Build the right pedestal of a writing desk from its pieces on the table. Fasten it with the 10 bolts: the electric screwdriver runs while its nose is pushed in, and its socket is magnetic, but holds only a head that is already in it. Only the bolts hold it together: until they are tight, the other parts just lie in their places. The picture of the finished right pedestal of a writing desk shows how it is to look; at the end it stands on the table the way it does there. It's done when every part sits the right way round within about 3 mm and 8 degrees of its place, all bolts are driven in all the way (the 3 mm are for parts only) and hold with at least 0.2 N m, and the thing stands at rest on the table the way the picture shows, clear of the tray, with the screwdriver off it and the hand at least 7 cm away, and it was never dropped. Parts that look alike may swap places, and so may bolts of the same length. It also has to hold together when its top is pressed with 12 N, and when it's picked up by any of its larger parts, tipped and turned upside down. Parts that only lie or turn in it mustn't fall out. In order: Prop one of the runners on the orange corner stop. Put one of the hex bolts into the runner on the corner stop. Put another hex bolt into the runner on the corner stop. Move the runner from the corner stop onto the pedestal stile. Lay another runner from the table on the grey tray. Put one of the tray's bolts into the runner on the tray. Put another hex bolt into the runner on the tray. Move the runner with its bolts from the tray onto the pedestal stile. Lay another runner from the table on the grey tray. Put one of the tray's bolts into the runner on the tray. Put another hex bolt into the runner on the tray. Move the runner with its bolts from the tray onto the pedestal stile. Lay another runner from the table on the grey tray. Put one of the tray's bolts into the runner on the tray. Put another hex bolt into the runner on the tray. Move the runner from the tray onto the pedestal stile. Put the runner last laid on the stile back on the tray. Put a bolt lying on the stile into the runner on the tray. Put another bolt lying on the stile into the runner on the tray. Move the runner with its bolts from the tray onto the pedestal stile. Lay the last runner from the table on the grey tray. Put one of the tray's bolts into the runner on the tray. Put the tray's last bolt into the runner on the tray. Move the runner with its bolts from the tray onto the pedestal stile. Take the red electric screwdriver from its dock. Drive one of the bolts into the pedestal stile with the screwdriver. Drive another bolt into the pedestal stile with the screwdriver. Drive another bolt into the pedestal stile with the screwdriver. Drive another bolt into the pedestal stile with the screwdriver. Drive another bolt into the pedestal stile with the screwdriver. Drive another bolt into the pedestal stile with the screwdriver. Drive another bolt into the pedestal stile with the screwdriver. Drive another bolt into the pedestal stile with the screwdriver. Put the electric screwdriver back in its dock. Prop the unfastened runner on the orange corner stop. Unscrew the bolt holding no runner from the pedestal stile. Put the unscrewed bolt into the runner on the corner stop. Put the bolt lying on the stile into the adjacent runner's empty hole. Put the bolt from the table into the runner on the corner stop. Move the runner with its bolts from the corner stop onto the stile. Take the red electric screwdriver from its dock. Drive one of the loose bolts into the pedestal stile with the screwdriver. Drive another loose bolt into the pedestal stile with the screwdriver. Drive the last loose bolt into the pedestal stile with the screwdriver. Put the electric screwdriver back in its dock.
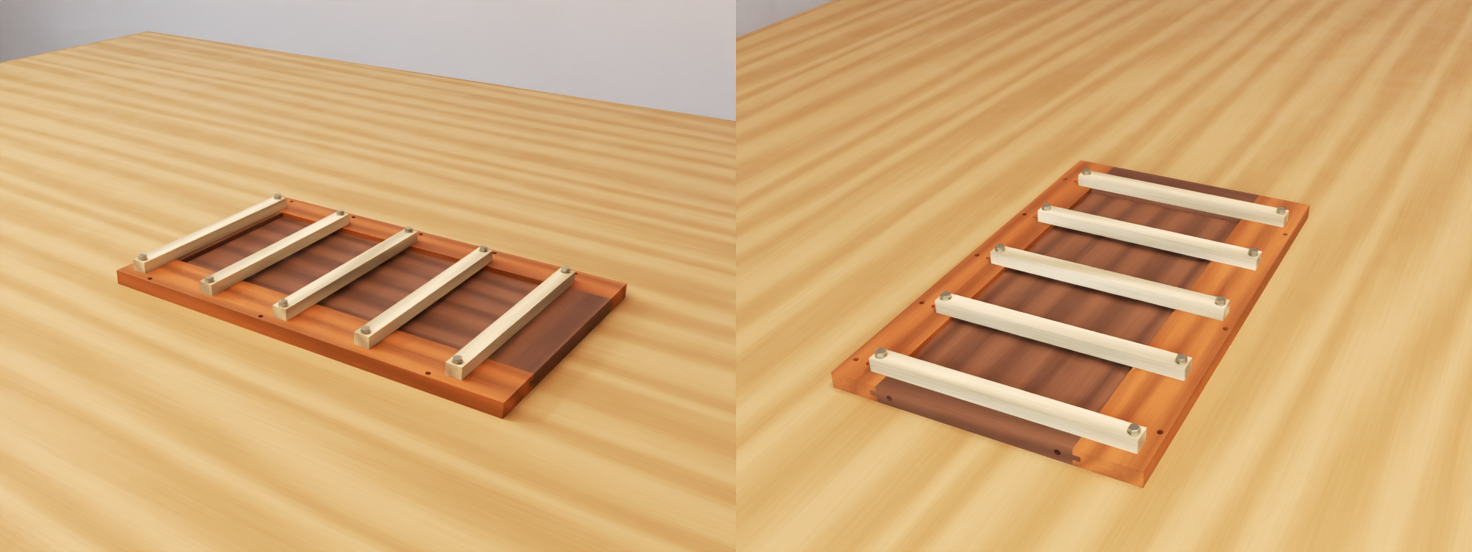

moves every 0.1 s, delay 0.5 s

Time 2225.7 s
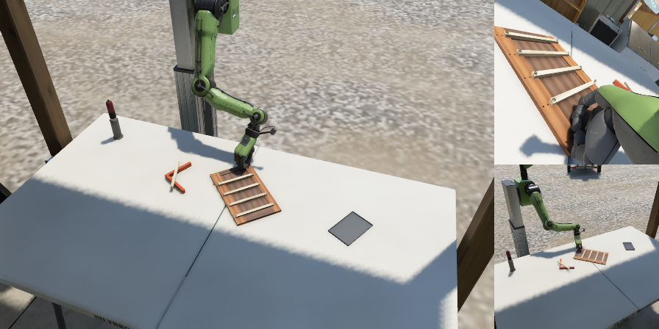C540 R500793596498600498434497425000t514540605i523551607m507545576r490541568e455728655

Rt509497500i493503500
Rt507499500i494501500
Rt504501499i497498499
Rt501503499i499495499
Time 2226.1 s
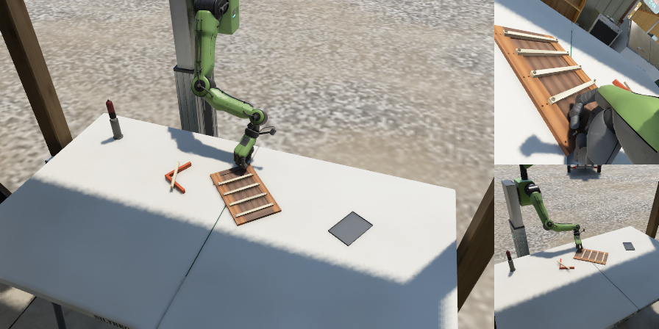C540 R499793596498600498434497425000t509536606i527555608m507545576r490541568e455728655

Rt500505499i501493499
hold
Rt499503499
Rt499503500
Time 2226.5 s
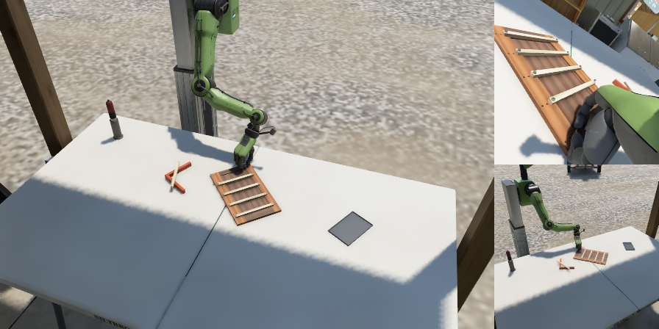C540 R499793596498600498434497425003t518534605i519558608m507545576r490541568e455728655

Rt498503499i501497499
Rt498503499i502496499
Rt497503499i502496499
Rt498503499i502496499
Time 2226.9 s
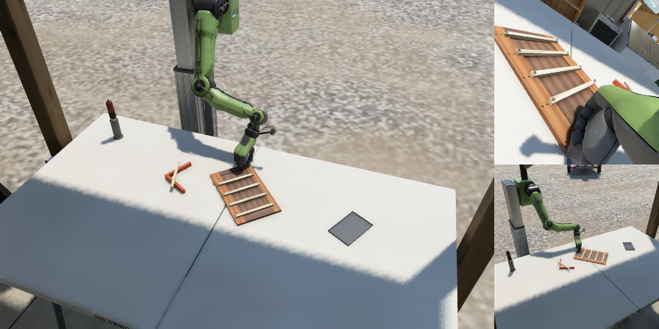C540 R500793596498600498434497425000t518537605i519554607m507545576r490541568e455728655

Rt498503500
Rt499503500i501496499
Rt497499501i502500500
Rt496497501i504503500
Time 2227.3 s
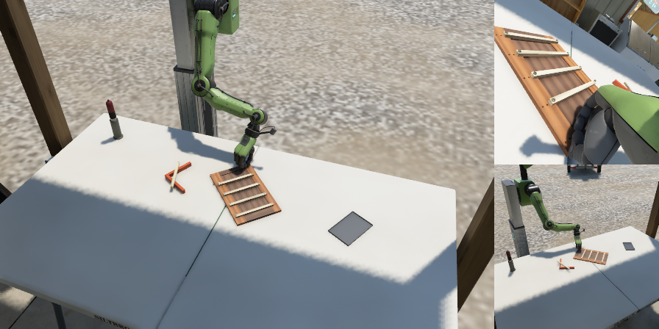C540 R500793596498600498434497425000t516538605i521553607m507545576r490541568e455728655

Ri503505500
Rt500497500i501505500
Rt504497500i496504501
Rt508497500i493504501
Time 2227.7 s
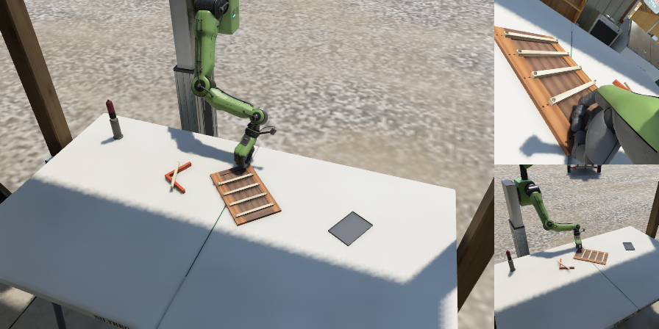C540 R500793596498600498434497425000t513540605i524551607m507545576r490541568e455728655

Rt508498500i493502500
Ri496499499
Rt502502500i499496499
Rt500505499i500493499
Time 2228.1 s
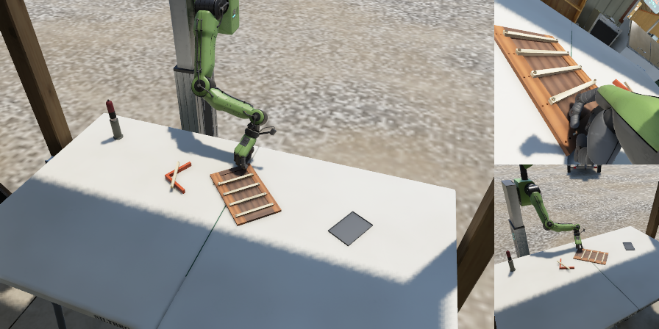C540 R499793596498600498434497425000t510536605i526556607m507545576r490541568e455728655

Rt499505499
hold
hold
hold
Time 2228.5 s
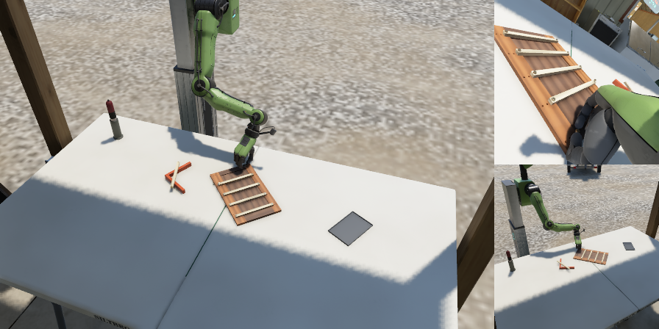C540 R499793596498600498434497425003t518534605i519559608m507545576r490541568e455728655

Rt499503499i501497499
hold
hold
Rt499502499i501496498
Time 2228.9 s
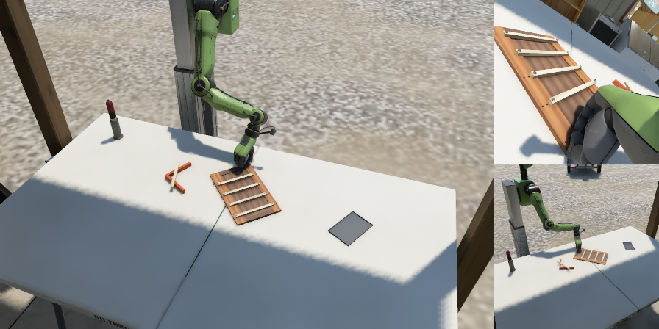C540 R500793596498600498434497425000t518537605i519554608m507545576r490541568e455728655

hold
Rt499499500i501500500
Rt499498500i501503500
Rt499497500i501505501
Rt500497500i501504500
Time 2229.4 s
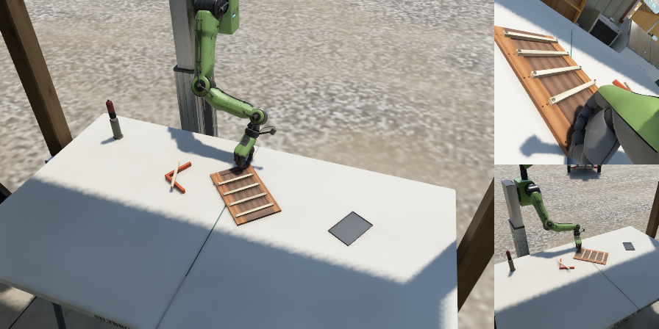C540 R500793596498600498434497425000t517538605i520554608m507545576r490541568e455728655

Rt501498500i499502500
Rt503499500i498501500
Ri497501500
Rt502500500i498499500
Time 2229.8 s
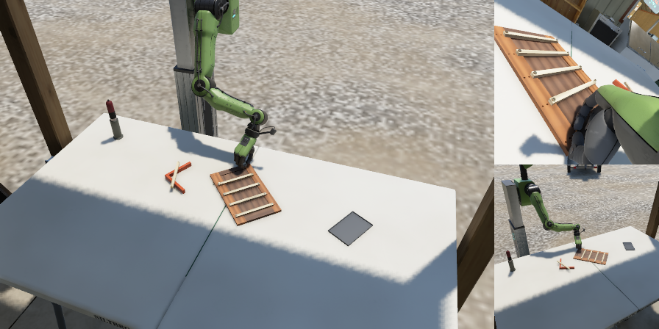C540 R500793596498600498434497425000t516536605i521556607m507545576r490541568e455728655

Rt501502500i500497500
Rt500504499i501494499
Rt500505499i501493499
Rt499504499
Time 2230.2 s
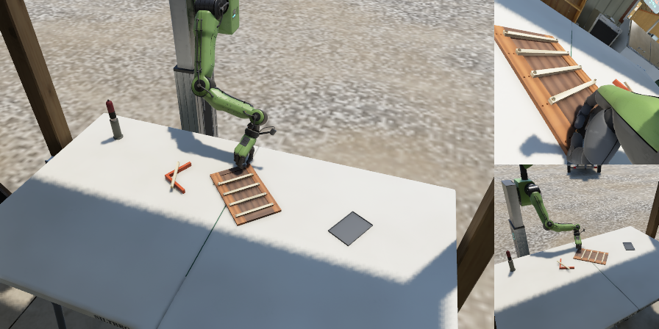C540 R500793596498600498434497425003t518534605i519559608m507545576r490541568e455728655

hold
hold
hold
hold
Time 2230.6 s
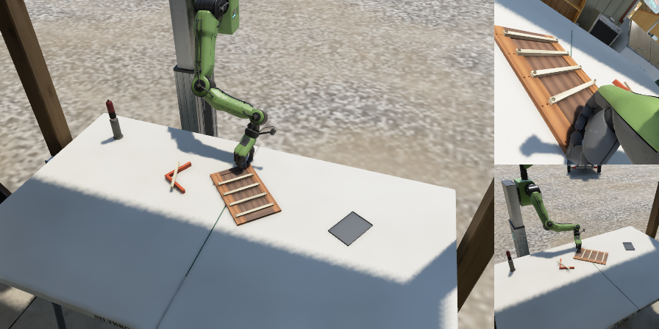C540 R499793596498600498434497425000t518536605i519555607m507545576r490541568e455728655

hold
hold
Ri501497498
hold
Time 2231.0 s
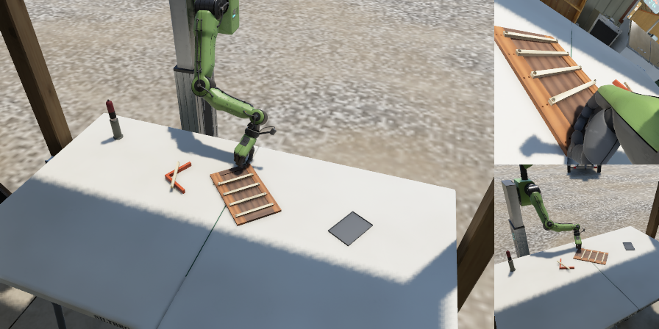C540 R500793596498600498434497425000t518537605i519554608m507545576r490541568e455728655

Rt500501500i500498499
Rt500498500i500502500
Rt500497500i500505500
Rt500497500
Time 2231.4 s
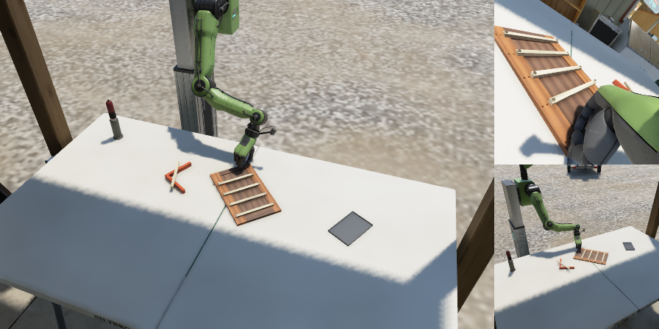C540 R500793596498600498434497425000t518537605i519554608m507545576r490541568e455728655

hold
hold
hold
hold
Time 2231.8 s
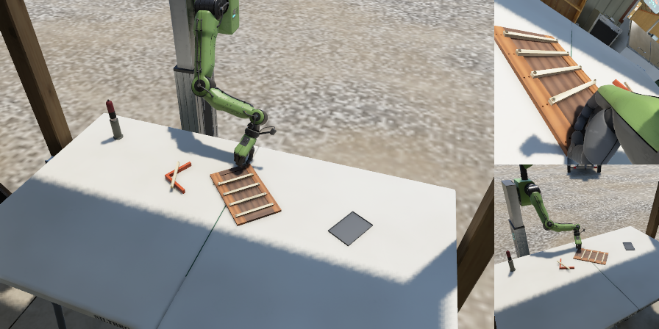C540 R500793596498600498434497425000t518536605i519556607m507545576r490541568e455728655

Ri500501500m500500499r500500499
Rt500499501i499502500m499499499r500499499
hold
Rt500499501r500499499
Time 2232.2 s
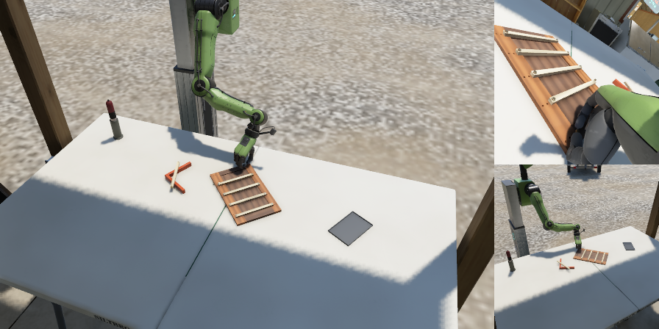C540 R500793596498600498434497425003t518534605i519559607m507545575r490541567e455728655

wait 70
Rt500505500i500496500
hold
Ri500496500
Rt500497500i500496500
Ri500496500
Ri500495500
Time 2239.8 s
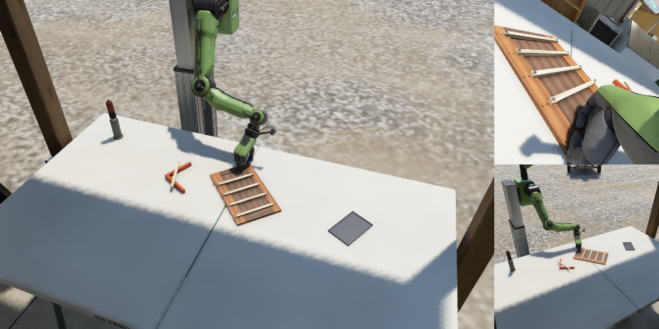C540 R500793596498600498434497425003t518534606i518560607m506544575r490540566e455728655

Rt500501499i500499499m500500499
Rt500502499i500499499m500500497r500500498
Rt500503499i500498498m500500497r500500497
Ri500498499m500500497r500500497
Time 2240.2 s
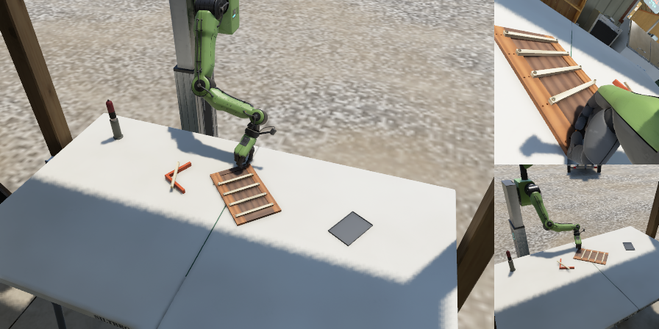C540 R500793596498600498434497425000t517535606i519556608m506544574r490540566e455728655

Rm500500497r500500497
Rm500500497r500501498
Rr500501498
hold
hold
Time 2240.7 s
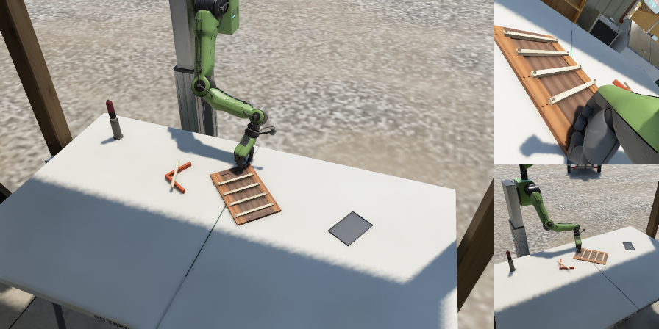C540 R499793596498600498434497425000t517536605i519554607m506544572r490540564e455728655

hold
hold
hold
hold
hold
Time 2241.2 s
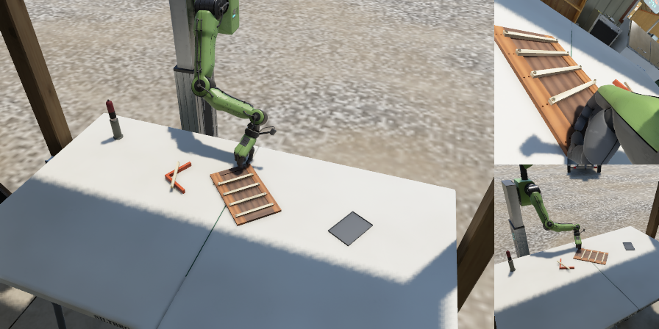C540 R500793596498600498434497425000t517536605i519554607m506544568r490541561e455728655

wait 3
Rt500502499m500500501r500500501
Rt500499500i500504500m500500502r500500502
Rt500497500i500505500m500500503r500500503
Rm500500503r500500503
Rt501498500m500500503
Rr500500502
Rm500501502
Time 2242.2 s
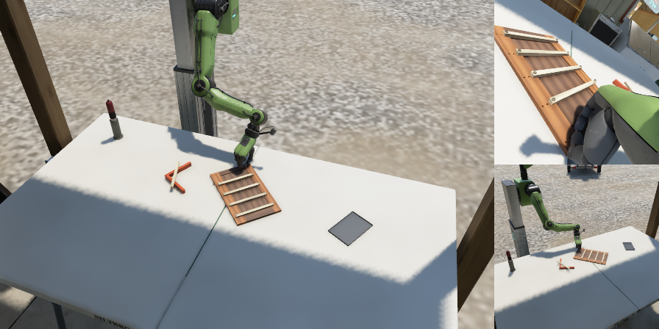C540 R500793596498600498434497425000t517536605i519554607m506544569r490541561e455728655

Rt501501500i500498500r500500502
Rt500503499i500495499
Rt500505499i500493499m500500501
Rt499505499i501494499
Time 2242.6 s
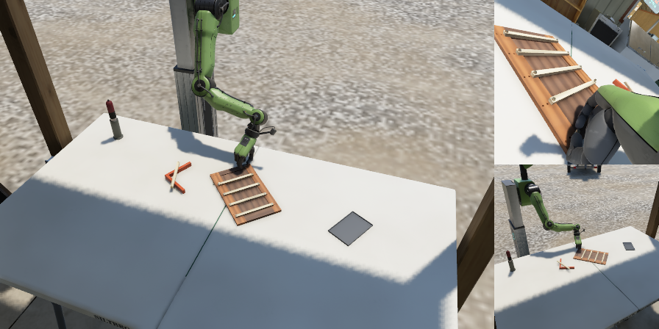C540 R500793596498600498434497425003t518534605i519559607m506543572r490541564e455728655

hold
Rt499503500m500500501r500500501
Rt498503500
Rt498503499i502496499
Rt497503499
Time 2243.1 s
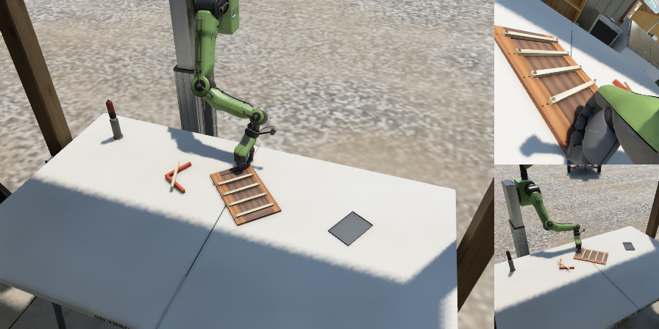C540 R500793596498600498434497425000t518536605i519555607m506544574r490541567e455728655

Rt497503499i502496499
Rt498504499i501496499
Rt499504499
Rt498500500i502500500
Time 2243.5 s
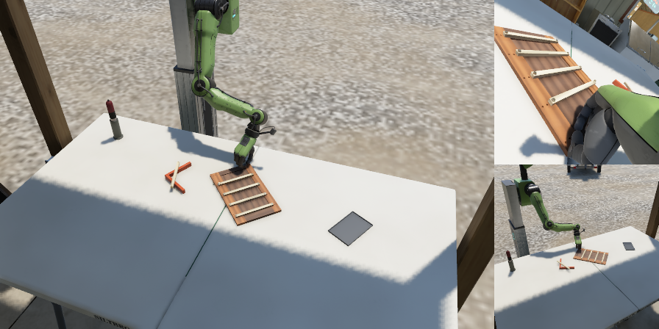C540 R500793596498600498434497425000t517538606i520554607m506544575r490541567e455728655

Rt496497501i503502500
Rt496496500i504504500
Rt498497500i502504500m500500501
Rt503497500i498504500
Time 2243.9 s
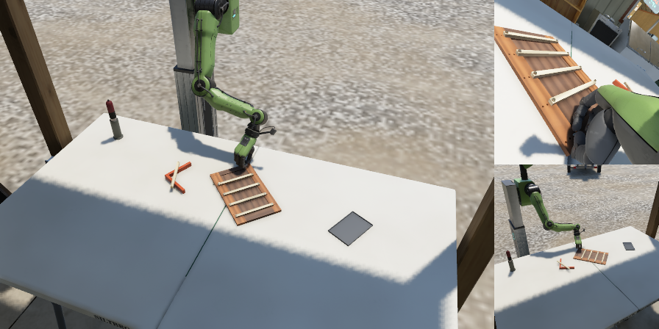C540 R500793596498600498434497425000t513539605i523552607m506544575r490541568e455728655

Rt507497500i494504500
Rt509498500i493503500
Ri495500500
Rt503502500i498497500
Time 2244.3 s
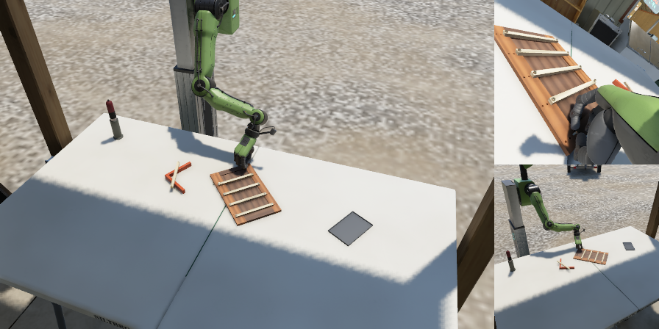C540 R499793596498600498434497425000t509537605i526554607m506544575r490541568e455728655

Rt501504499i500494499
Rt500505499i500494499
Rt499504499
hold
